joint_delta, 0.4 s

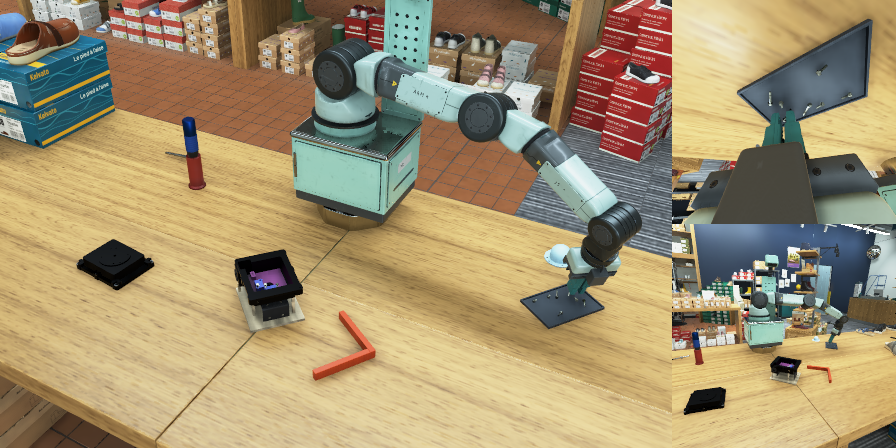R joints -83 87 -19 33 34 79 32, 84 579 33, -28 -19 -94, 57 -82 0, 8. Camera 1320 670 973, -72 -40 -57, -48 88 0

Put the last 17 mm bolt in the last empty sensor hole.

R505517502483503496514501
